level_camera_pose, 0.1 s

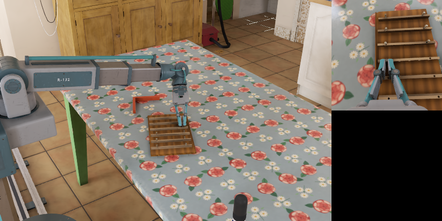R 55 884 1437, 5 79 -61, -100 1 -7, 6. Base. Camera 914, -1 50 87, 100 2 0
R514721609505579439400501493006 B500500500

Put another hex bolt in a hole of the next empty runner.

R514721609505579439400500493011
